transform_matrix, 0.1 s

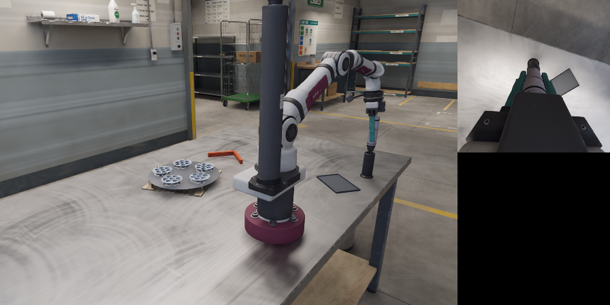R -86 -542 160, -12 -3 -99, -20 98 0, 32. Camera -425 704 510, 61 -72 -33, -77 -64 -1
matrix: -0.972 -0.200 -0.120 -0.086 -0.199 0.980 -0.027 -0.542 0.123 -0.003 -0.992 0.160; gripper: 0.032

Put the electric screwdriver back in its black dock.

matrix: -0.973 -0.200 -0.120 -0.086 -0.198 0.980 -0.026 -0.542 0.123 -0.002 -0.992 0.147; gripper: 0.000
